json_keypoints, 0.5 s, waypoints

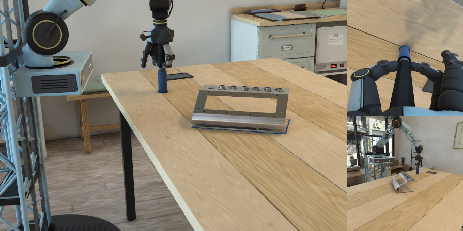R 436 471 111, -1 0 -100, -53 85 1, 22, tips 0 -26 157, 30 99 174, 0 19 159, -30 99 175. Camera 408 -1680 579, 3 95 -31, 100 -4 -3
{"arm": {"points": [437.2, 470.3, 231.5, 446.6, 453.0, 111.3, 424.6, 488.3, 111.7], "thumb": [0.0, -25.7, 157.5], "index": [30.3, 99.3, 174.4], "middle": [0.0, 19.2, 159.5], "ring": [-30.3, 99.0, 174.5]}}

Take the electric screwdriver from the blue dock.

{"arm": {"points": [437.3, 470.2, 263.5, 442.6, 459.2, 143.4, 428.5, 481.9, 143.7], "thumb": [0.0, -13.3, 151.3], "index": [30.3, 94.8, 176.3], "middle": [0.0, -0.7, 149.2], "ring": [-30.3, 95.4, 175.8]}}
